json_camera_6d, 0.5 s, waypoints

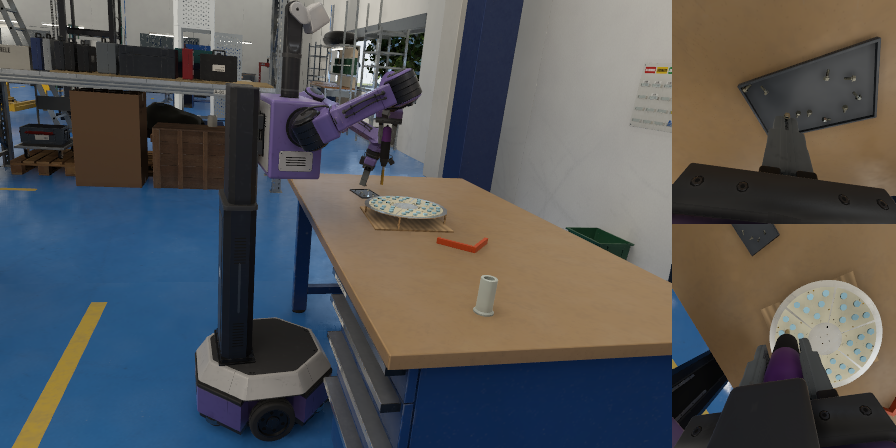R 187 -313 1873, -6 85 53, 100 9 -3, 36. L 122 -186 2259, -31 89 32, -18 28 -94, 2. Base. Camera 523, 8 -95 -29
{"right": {"position": [0.187, -0.313, 1.873], "rotation": [0.077, -0.525, 0.848, 0.995, 0.092, -0.034], "gripper": 0.036}, "left": {"position": [0.122, -0.186, 2.259], "rotation": [0.933, 0.351, -0.074, -0.178, 0.275, -0.945], "gripper": 0.002}, "base": [0.000, 0.000, 0.000]}

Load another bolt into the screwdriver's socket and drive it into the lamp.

{"right": {"position": [0.186, -0.314, 1.872], "rotation": [0.077, -0.525, 0.847, 0.995, 0.091, -0.034], "gripper": 0.000}, "left": {"position": [0.121, -0.195, 2.210], "rotation": [0.842, -0.074, 0.535, 0.531, 0.292, -0.795], "gripper": 0.000}, "base": [0.000, 0.000, 0.000]}
